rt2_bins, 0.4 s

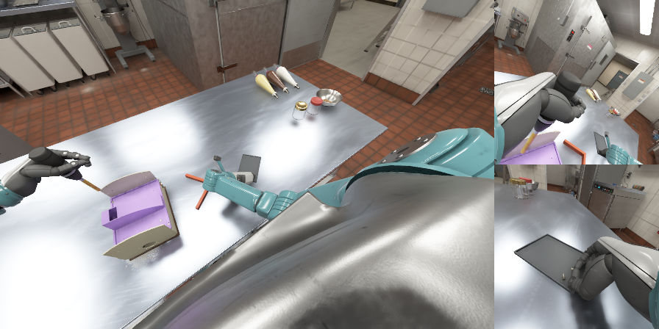R 428 -269 -1, 40 -30 -87, -61 -79 0, 0, tips 18 40 105, 19 54 107, 6 44 65. L 559 145 322, -30 -93 -22, -94 32 -7, 0, tips 15 -44 122, 21 -47 124, 5 -40 121. Base. Head -36 55. Camera 104 -43 665, 46 -34 -82, -59 -80 0

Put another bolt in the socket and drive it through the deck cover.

0 128 128 137 128 128 128 255 128 128 128 129 127 127 128 128 128 128 128 128 128 128 128 255 128 128 128 128 128 128 128 128 128 128 128 128 128 128
